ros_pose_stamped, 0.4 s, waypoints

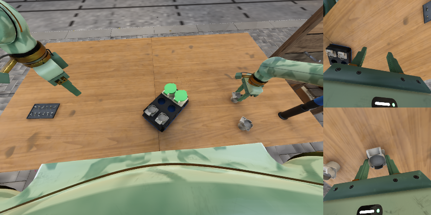R 441 -485 48, 0 1 -100, 98 -19 0, 46. L 411 301 256, 0 0 -100, 72 70 0, 59. Base. Camera 136 -6 574, 45 -4 -89, -9 -100 0
right_pose: {position: {x: 0.4412, y: -0.4853, z: 0.0476}, orientation: {x: -0.772, y: -0.636, z: -0.002, w: 0.002}}
right_gripper: {position: 0.0457}
left_pose: {position: {x: 0.4111, y: 0.3012, z: 0.2556}, orientation: {x: 0.388, y: 0.922, z: 0.001, w: 0.001}}
left_gripper: {position: 0.0586}
base: {forward: 0.0000, left: 0.0000, turn_left: 0.000}

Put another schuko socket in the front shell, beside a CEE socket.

right_pose: {position: {x: 0.4412, y: -0.4853, z: 0.0626}, orientation: {x: -0.774, y: -0.633, z: -0.001, w: 0.003}}
right_gripper: {position: 0.0357}
left_pose: {position: {x: 0.4104, y: 0.3011, z: 0.2545}, orientation: {x: 0.388, y: 0.922, z: 0.001, w: 0.001}}
base: {forward: 0.0002, left: -0.0006, turn_left: 0.000}
